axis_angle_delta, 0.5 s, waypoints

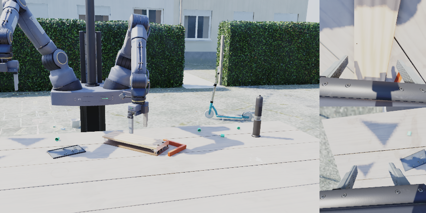R 402 -392 281, 0 0 -100, 0 100 0, 70. L 514 188 95, -1 0 -100, -72 69 0, 110. Base. Camera 1903 -68 538, -94 24 -23, 24 97 2

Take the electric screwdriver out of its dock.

right position: 0.0 0.1 0.0
left position: 0.0 0.1 0.0
base: 0.0 7.0 0.2
